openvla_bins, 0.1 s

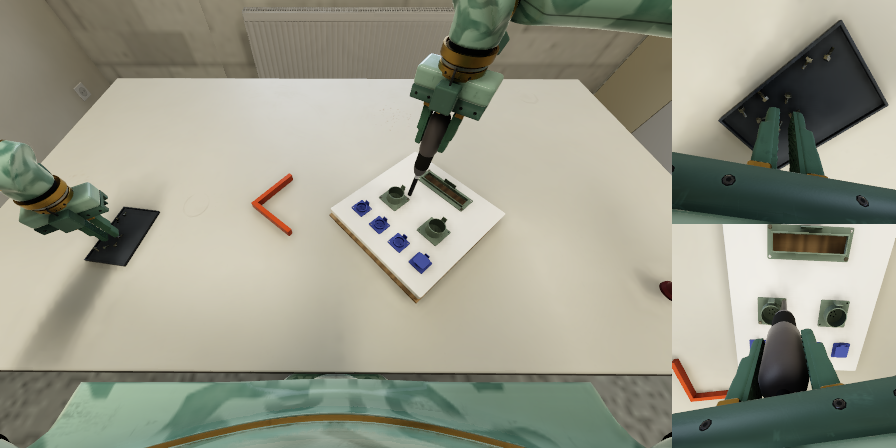R 175 -154 444, 0 53 85, 82 49 -30, 34. L -514 20 547, 0 53 85, 87 -42 26, 11. Base. Head 0 58. Camera 506, 0 -53 -85

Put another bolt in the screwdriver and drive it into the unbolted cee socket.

128 128 128 128 128 128 0 126 127 130 128 126 128 26 128 128 128 128 128
